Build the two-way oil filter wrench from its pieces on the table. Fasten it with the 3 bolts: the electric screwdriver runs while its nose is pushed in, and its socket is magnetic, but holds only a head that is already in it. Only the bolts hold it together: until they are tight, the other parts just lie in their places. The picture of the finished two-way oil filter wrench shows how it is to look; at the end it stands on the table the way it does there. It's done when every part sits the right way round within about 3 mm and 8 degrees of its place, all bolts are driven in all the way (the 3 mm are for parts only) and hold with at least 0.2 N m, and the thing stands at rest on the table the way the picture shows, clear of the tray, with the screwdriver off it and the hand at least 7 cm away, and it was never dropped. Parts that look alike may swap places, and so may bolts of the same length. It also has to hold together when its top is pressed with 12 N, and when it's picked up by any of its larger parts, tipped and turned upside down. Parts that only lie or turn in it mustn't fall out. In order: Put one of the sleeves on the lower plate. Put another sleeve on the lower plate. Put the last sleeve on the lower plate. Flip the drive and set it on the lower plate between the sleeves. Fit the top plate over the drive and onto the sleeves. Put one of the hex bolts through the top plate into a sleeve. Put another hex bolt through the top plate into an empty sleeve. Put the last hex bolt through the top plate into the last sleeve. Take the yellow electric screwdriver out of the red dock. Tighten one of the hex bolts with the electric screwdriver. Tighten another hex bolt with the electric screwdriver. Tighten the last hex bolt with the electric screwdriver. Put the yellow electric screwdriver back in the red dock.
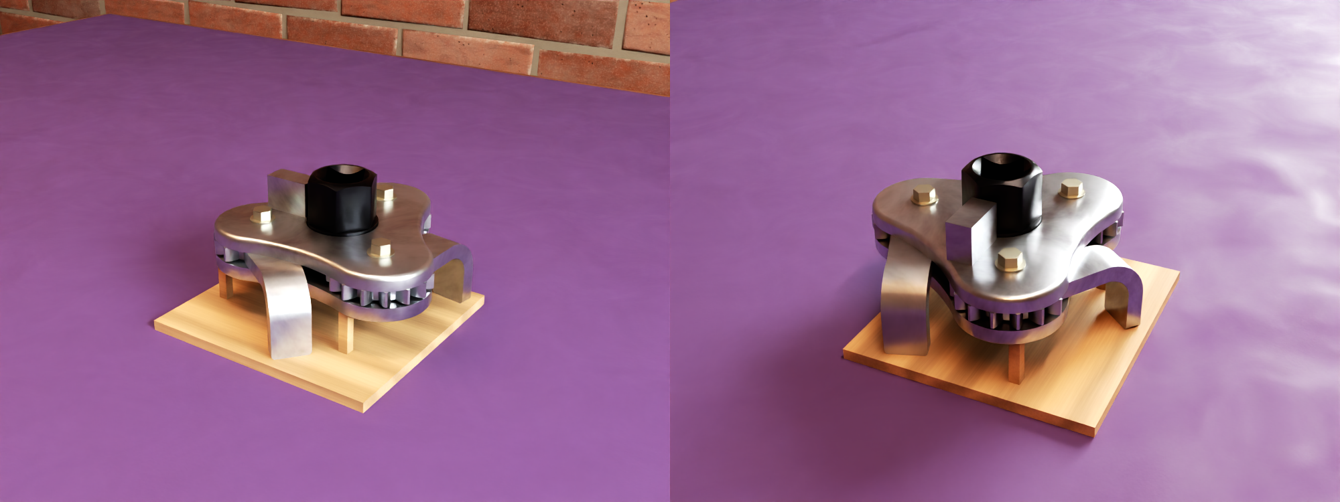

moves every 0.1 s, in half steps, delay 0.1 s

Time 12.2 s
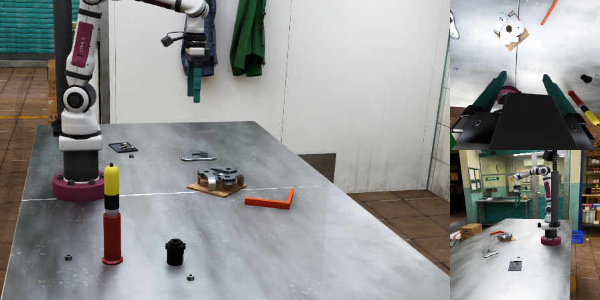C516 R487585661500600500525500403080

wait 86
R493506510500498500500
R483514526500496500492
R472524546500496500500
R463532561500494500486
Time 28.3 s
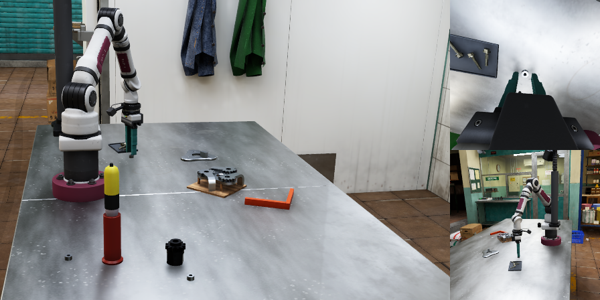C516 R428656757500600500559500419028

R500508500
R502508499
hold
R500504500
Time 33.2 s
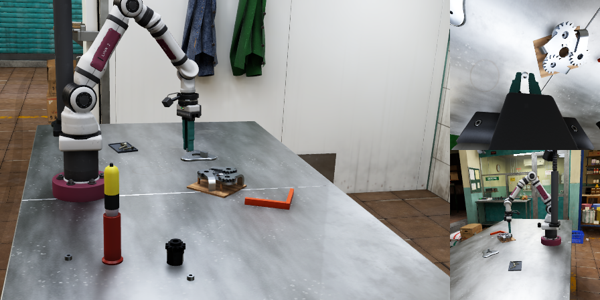C516 R485636702505600493558492419015

R559526443494500495500
R542534459
R526536474
R511530488
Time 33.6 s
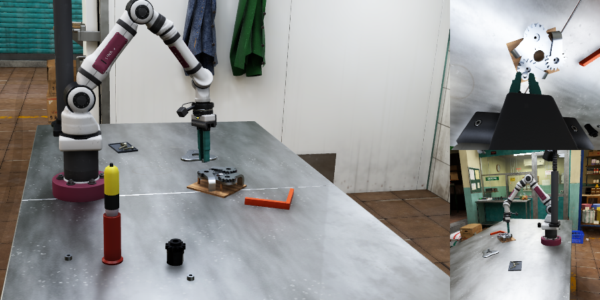C516 R497641690507599491558489419015

R503520497
hold
hold
hold
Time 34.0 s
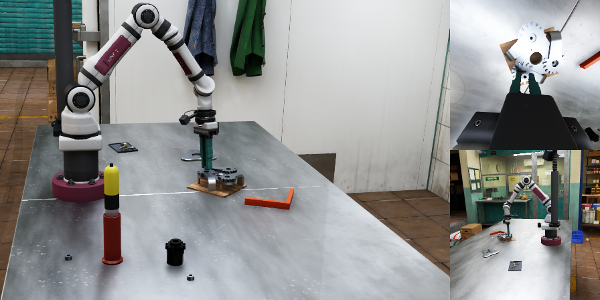C516 R498645689507599490558488419015

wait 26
R500504500
R498508501
R498508501
R500506500
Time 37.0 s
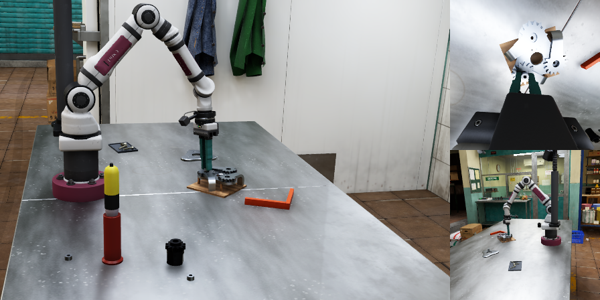C516 R498646689507599490558488419015

R500504500
hold
R499502502
R497502503503500503500
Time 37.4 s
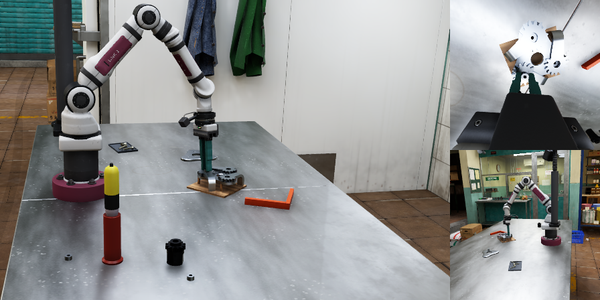C516 R498647689507599490558488419015

R497502503506500505500
R498502501507502504500
R498502501508502506500
R498504499509500508500
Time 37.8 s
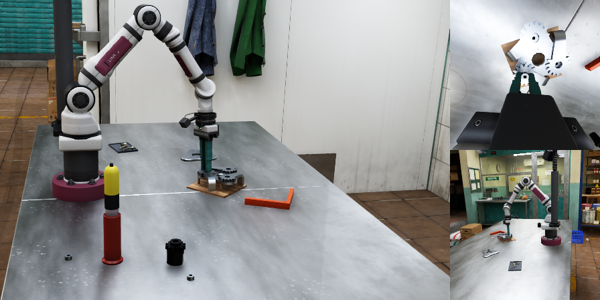C516 R498647689505600494557493418015

R499504498508500506500
R499504498507500504500
hold
R500500500501500502500
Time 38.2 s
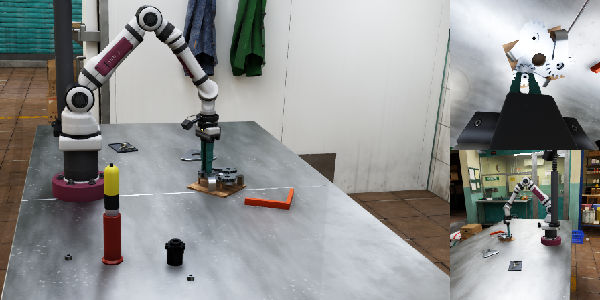C516 R498648689501600501558500418015

hold
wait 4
R500500500500500500514
R500500500500500500509
hold
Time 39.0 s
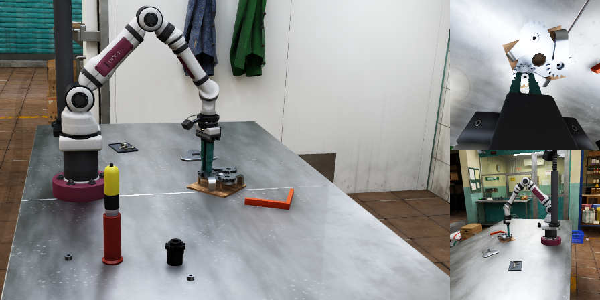C516 R498648689501600500558500418015

hold
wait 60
R500498500
R499482498
R499460496
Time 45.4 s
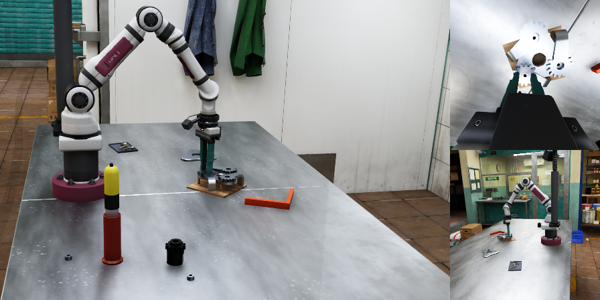C516 R498648689501600500558500418024

R495436491
R492416486
R486406475499502502500
R479402464
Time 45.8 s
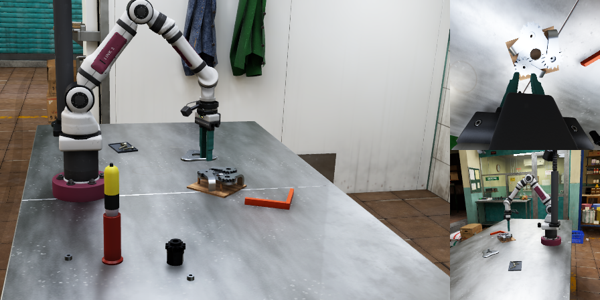C516 R497635687501600501558500418024

R472406452499504502500
R464416442
R460428433499504502500
R455438425499506502500
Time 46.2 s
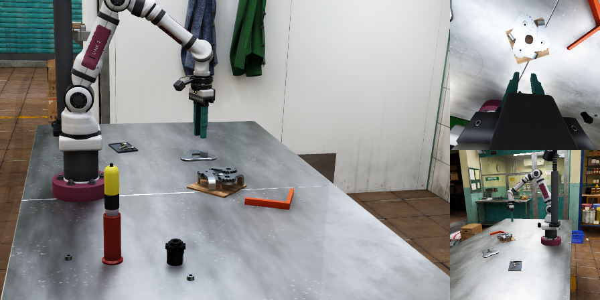C516 R491615678501600501556500417024

R453448418499506502500
R452456412499506502500
R451462410
R449466409497504503504
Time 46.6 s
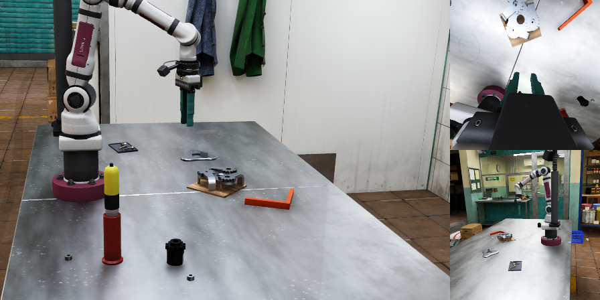C516 R482603661501600502552501415024

R450474408497506503500
R450482406497506503500
R449488402497506503500
R446492399497506503500
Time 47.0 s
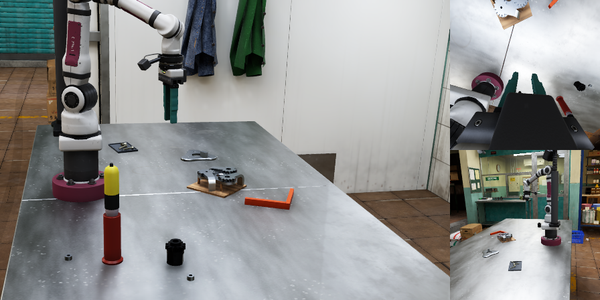C516 R471597642501600502550501413028

R443496398497506503500
R442502400497506503500
R442510402497506503500
R445516405497506503503
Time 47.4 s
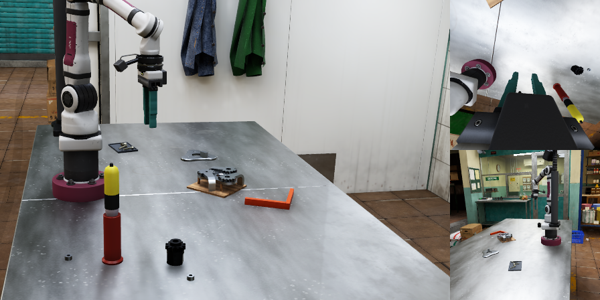C516 R460596620501600502546501411028

R446520407494506502500
R447524405494506502500
R447528405497506503496
R447534405497506503500
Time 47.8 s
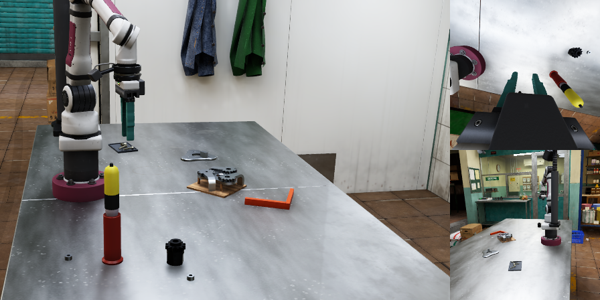C516 R449600601501600501542500409031

R448542407497506503500
R450548408
R453554411496504501500
R453560418496506501500
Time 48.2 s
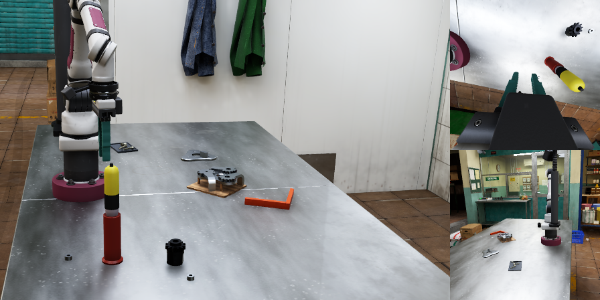C516 R438609581500600502538501408027

R455570424496506501500
R461580430
R468588439496504501500
R472594448
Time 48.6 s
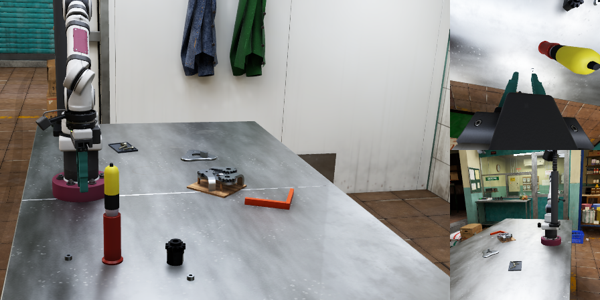C516 R429623565500600501535501406027

R479596456498502501500
R484594465
R489584478
R495570491
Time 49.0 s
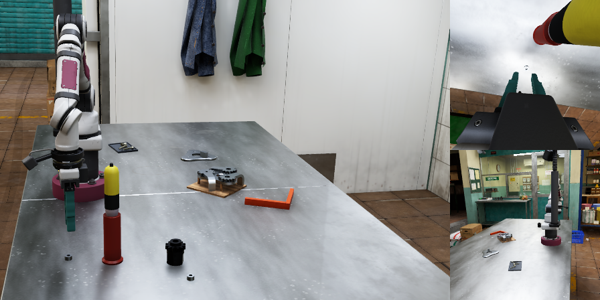C516 R424643556500600502534502406027

R497550497
R498534499
R500518500
hold
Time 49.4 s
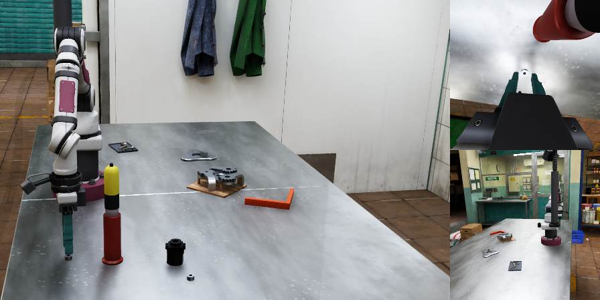C516 R423655555500600501534501406027

R500500500
hold
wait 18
R500506500
R499512498
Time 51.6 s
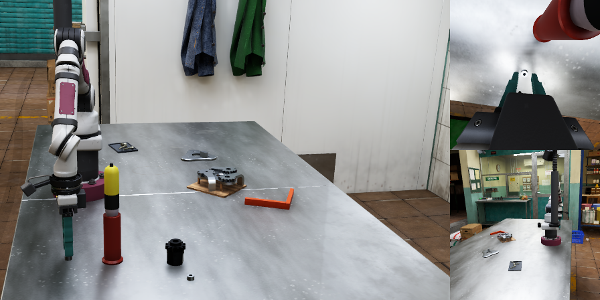C516 R423655555500600500533500406027

R499514498
R500512500
R500510500
R501506502
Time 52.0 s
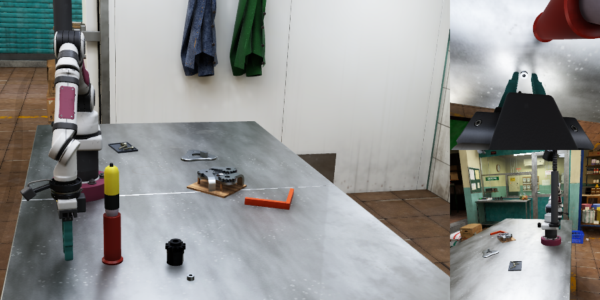C516 R423658554500600500533500406027

hold
R500502500
hold
R500500500500502500480
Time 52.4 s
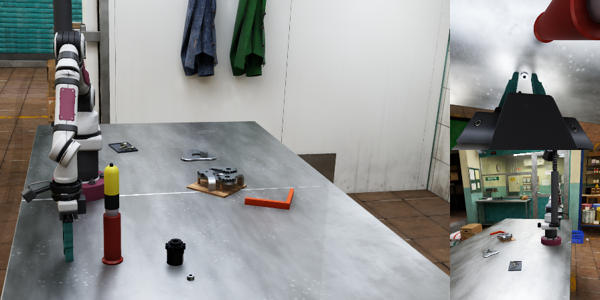C516 R423659555500600500533500406027

hold
hold
hold
hold
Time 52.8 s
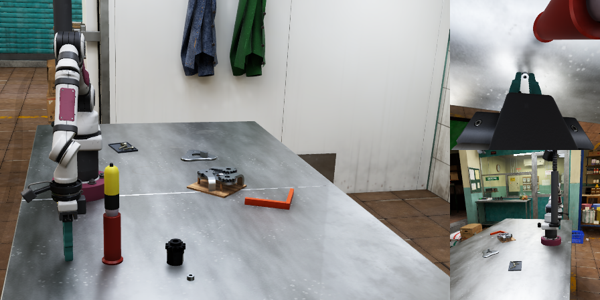C516 R423659555500600500533500405016

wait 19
R499486502
R500468506
R500456529
R503454560
R510458585502502501500
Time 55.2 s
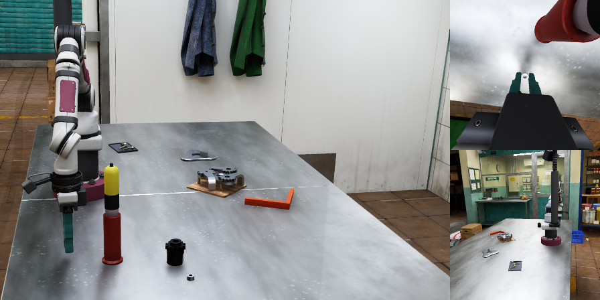C516 R423653557500600500533500405016

R516466599504504501500
R521472602506504500500
R526476603506504500500
R530478604506504500500
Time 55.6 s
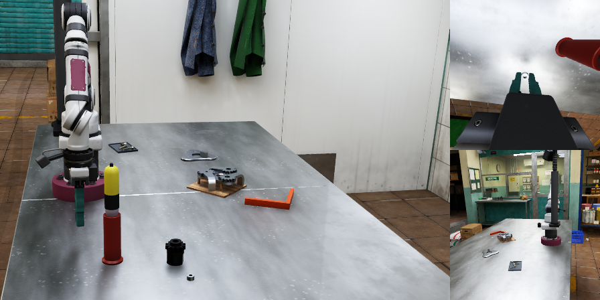C516 R426645577500600500531500405016

R536478602506504500500
R540480601506504500500
R542484602506504498500
R546486601506504498500
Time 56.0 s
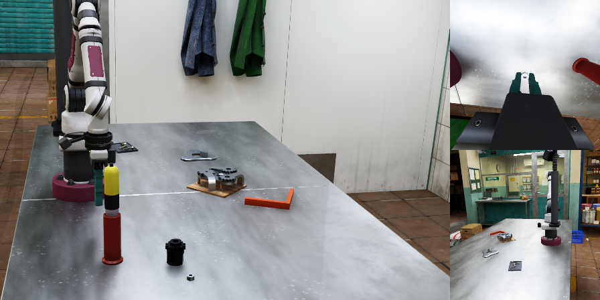C516 R433641598498600502528502404016

R550488600506504498500
R553490597506504498500
R555494596506504498500
R558494593508504498500
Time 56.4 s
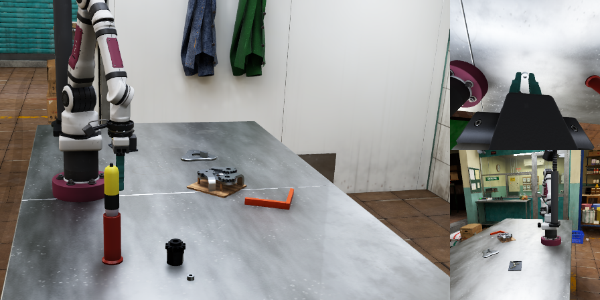C516 R444638619498600503525503403016

R564492590508504498500
R567492589508506498500
R571492586
R574494583506504498500
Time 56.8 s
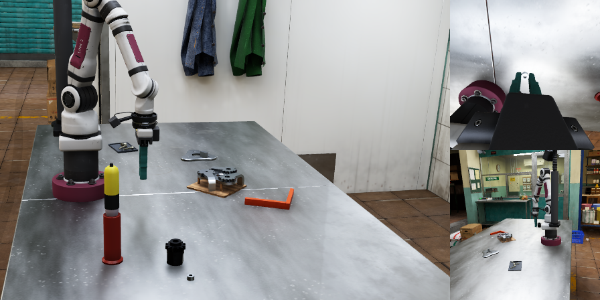C516 R457636638498600505522505403016

R579496577508504498500
R582496576508506498500
R584498574506506498500
R587502571506504498500
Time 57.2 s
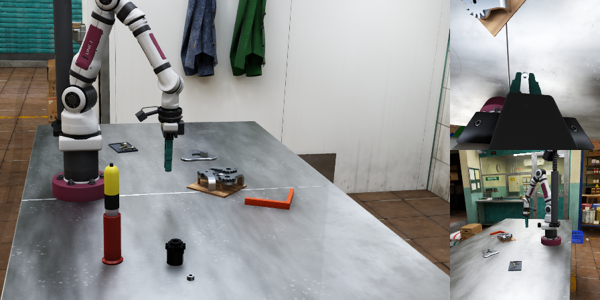C516 R473635654498600507519507402016

R589506564506504498500
R592508559506504498500
R596510558506504498500
R594512552505504496500
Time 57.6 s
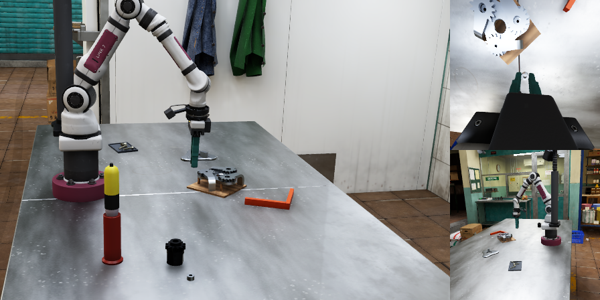C516 R491636668497600509516510402016

R590516545503504497500
R577524536
R560530526503502497500
R536532515
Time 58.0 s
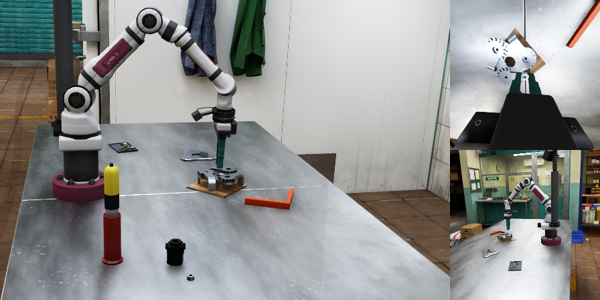C516 R509640677497599511514511402016

R514528506501502498500
R503518503
hold
hold
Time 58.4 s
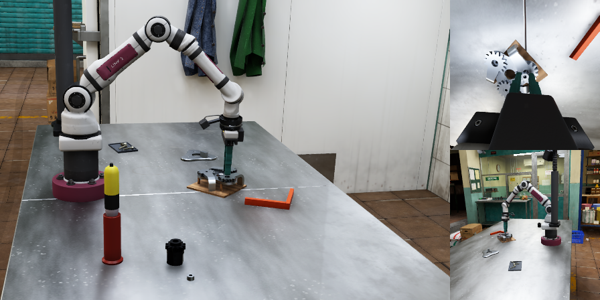C516 R514645679498599512513512402016

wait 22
R502502499
R502506499
R502508499
R500506500
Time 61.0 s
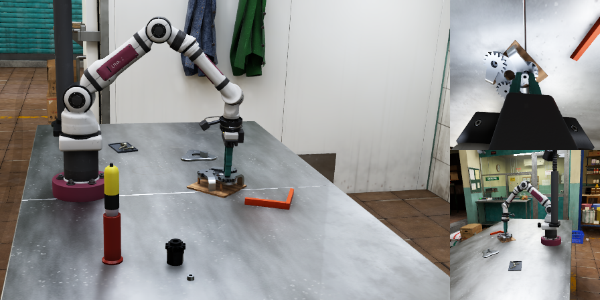C516 R514646679498599512513512402016

R500504500
R501504498
hold
R501502498498500499500
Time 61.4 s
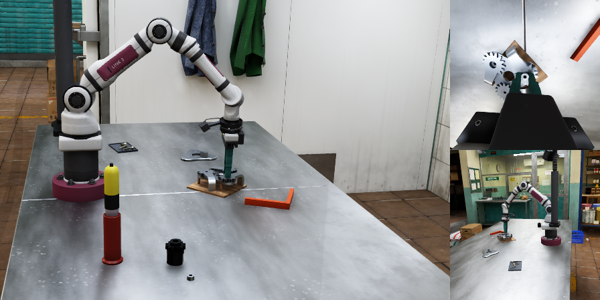C516 R514647679498599512513512402016

R499502498494500500500
R499502498491500498500
R499500498491500498500
R500500500491500498500
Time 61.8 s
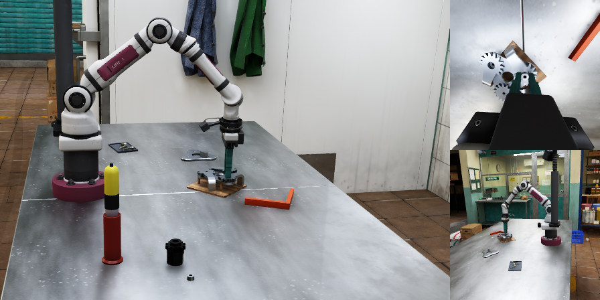C516 R514647679499600508513508401016

R500502500489500499500
R500502500491500498500
R500502500494500500500
hold
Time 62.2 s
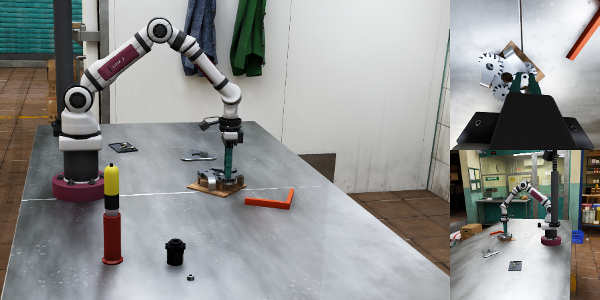C516 R514648679500600501513501401016

hold
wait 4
R500498500500500500514
R500498500500500500508
hold
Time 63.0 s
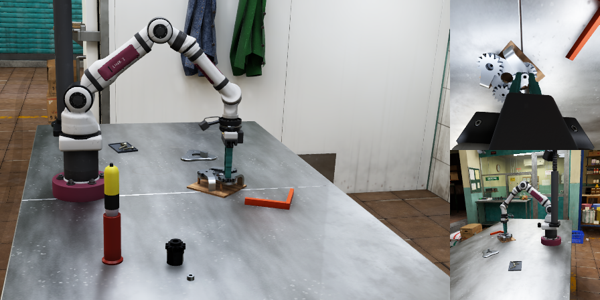C516 R514648679500600500513500401016

hold
hold
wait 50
R499496498
R501482496
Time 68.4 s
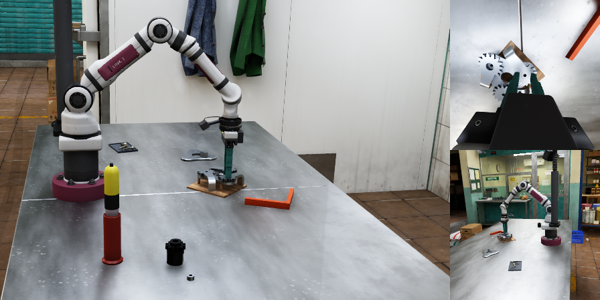C516 R514648679500600500513500401024

R500470485
R495464460499506498500
R489464434499510496504
R486470415499514496500
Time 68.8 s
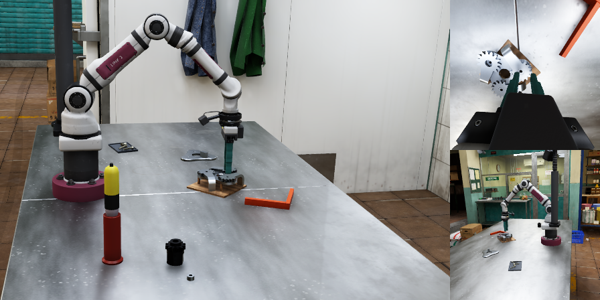C516 R514642674501600500511500401024

R484478403497514497500
R485486398497514497497
R484490396496516495500
R486492396496516495500
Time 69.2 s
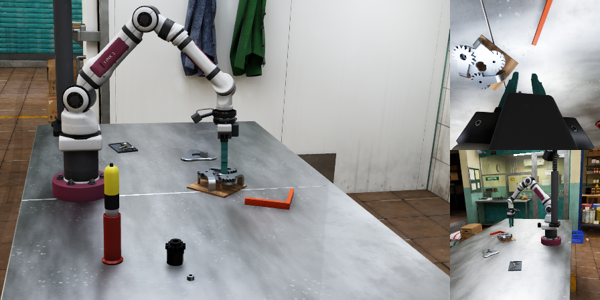C516 R511637655504600500501499400025

R486496394496516495500
R488500393496516495500
R488502393496516495500
R488502395496516495504
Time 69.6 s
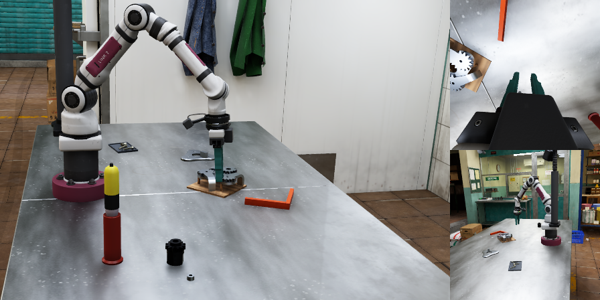C516 R508636633509600498490499401025

R486504396496516495500
R487504398496516495500
R485504398496516495500
R484504396494516495500
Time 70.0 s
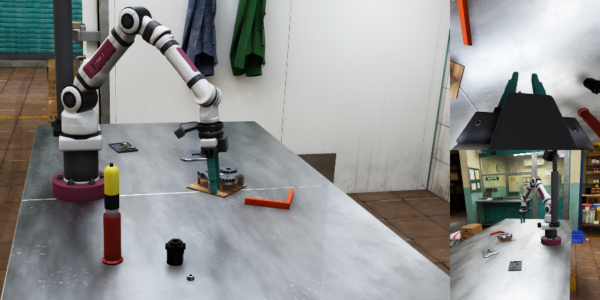C516 R505636611512599496478499402029

R486506394494516495500
R486508394496516495500
R484508396496516495503
R485510398496516495500
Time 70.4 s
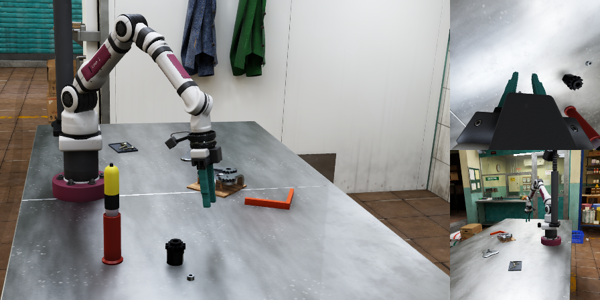C516 R502638589515599493467499406029

R487514398496516495500
R486516396496516495500
R486518396496516495496
R488522395496516493500
